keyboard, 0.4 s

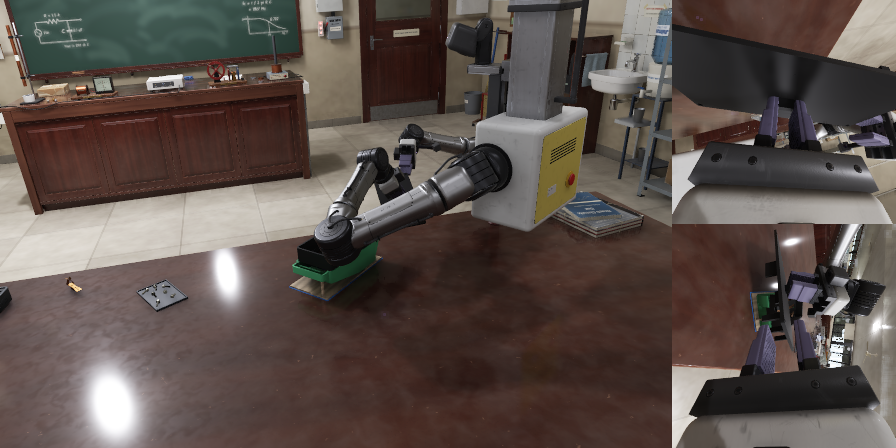R 204 548 1664, -24 38 -89, -9 -93 -37, 26. L 168 586 1515, 49 79 37, -12 -35 93, 17. Base. Camera 779, -2 41 91, 100 6 0

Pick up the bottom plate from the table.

R> a5 f9 s19 L> x17
